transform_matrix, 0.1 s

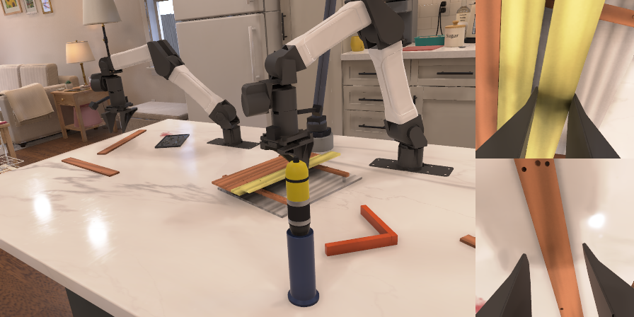R 226 -734 57, 0 0 -100, 37 -93 0, 52. L 294 109 63, 0 0 -100, 24 97 1, 31. Camera 1110 585 411, -73 -60 -32, -61 79 -10
right matrix: 0.930 0.369 0.003 0.226 0.369 -0.930 0.000 -0.734 0.003 0.001 -1.000 0.057; gripper: 0.052
left matrix: -0.970 0.244 0.002 0.294 0.244 0.970 0.005 0.109 -0.001 0.005 -1.000 0.063; gripper: 0.031

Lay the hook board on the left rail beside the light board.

right matrix: 0.929 0.369 0.003 0.226 0.369 -0.929 -0.001 -0.734 0.003 0.002 -1.000 0.057
left matrix: -0.972 0.237 0.004 0.295 0.237 0.972 0.003 0.108 -0.003 0.004 -1.000 0.060; gripper: 0.028
